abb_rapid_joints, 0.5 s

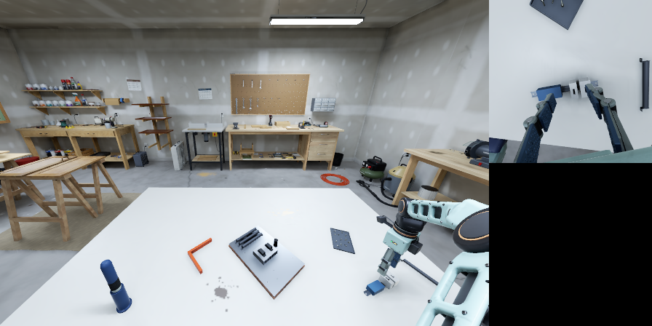R joints 63 52 30 74 -28 59 -54, 462 -437 96, 2 -3 -100, 43 -90 3, 62. Torso joints 305. Base. Camera 13 135 719, 93 0 -37, 0 -100 0
MoveAbsJ [62.5,52.0,30.1,73.9,-27.8,59.4,-54.0], vmax, fine, tool0;
g_MoveTo 62.2;
Set_torso [305.1];
Set_base [0.0,0.0,0.0];

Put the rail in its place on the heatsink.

MoveAbsJ [62.0,56.5,28.2,66.3,-26.7,63.2,-52.9], vmax, fine, tool0;
g_MoveTo 61.6;
Set_base [0.0,0.2,0.0];
